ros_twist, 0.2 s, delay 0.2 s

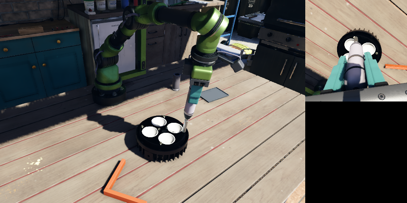R 502 42 257, -16 9 -98, 69 -70 -17, 32. Camera 861 -393 590, -66 51 -55, 59 80 4

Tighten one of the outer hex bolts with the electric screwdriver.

twist: {linear: {x: -0.001, y: 0.002, z: -0.010}, angular: {x: 0.00, y: 0.00, z: 0.00}}
gripper: {position: 0.000}
